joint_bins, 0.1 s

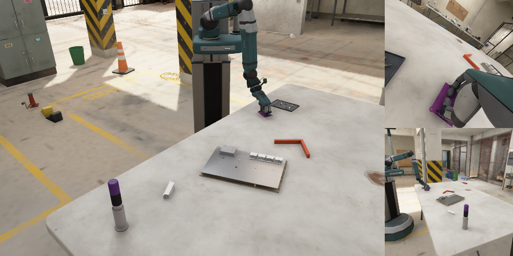R joints -34 63 110 -31 13, 479 309 7, -6 13 -99, 92 40 0, 1, tips 18 34 106, 19 56 108, 6 44 67. Torso joints 716. Base. Camera 2116 43 815, -88 -8 -48, -7 100 -4

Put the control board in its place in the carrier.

128 126 129 129 128 0 128 128 128 128 128 128 128 128 128 128 128 128 128
